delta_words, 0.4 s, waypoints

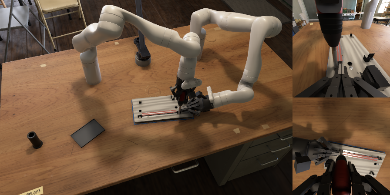R 172 940 782, -1 100 1, -95 0 -31, 32. L 202 1067 800, -91 41 -1, -2 -1 100, 0. Camera 1109, 0 77 63, 100 0 0

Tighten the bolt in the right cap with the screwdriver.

R right 1 down 7 tipaway 0 close 32 L left 1 down 1 tipaway 0
